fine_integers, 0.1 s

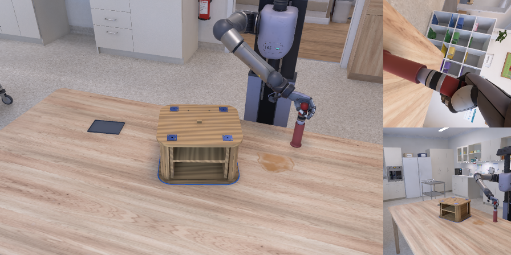R 475 205 165, 65 44 -62, -51 86 7, 0, tips 11 40 100, 18 45 103, 2 42 102, -10 44 102. Base. Camera 1751 144 912, -79 -26 -56, -32 95 1
47515,20485,16505,-5654,21932,3626,0,1088,3957,9992,1806,4468,10282,165,4223,10228,-1030,4351,10189,0,0,0

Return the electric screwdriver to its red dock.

47518,20517,16457,-5666,21928,3614,3635,1239,637,10320,1906,6811,10492,113,6315,10489,-1136,6844,10241,2,0,-1
